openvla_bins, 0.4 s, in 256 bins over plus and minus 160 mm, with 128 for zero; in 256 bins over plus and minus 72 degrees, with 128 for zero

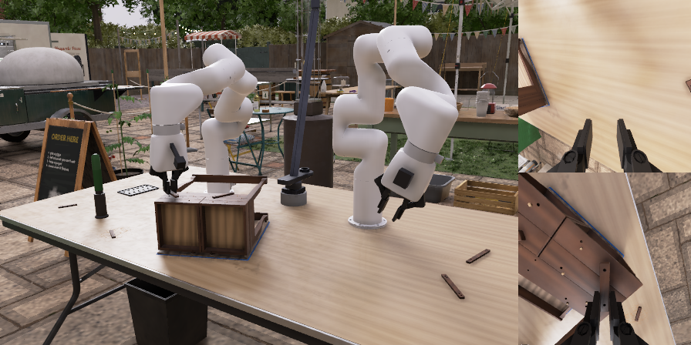R -256 35 1373, 2 97 24, -87 14 -48, 11. L 326 87 1175, -29 84 45, 79 48 -38, 32. Camera 544, -3 -97 -23

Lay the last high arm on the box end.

128 128 128 128 128 128 0 189 163 101 120 103 98 93
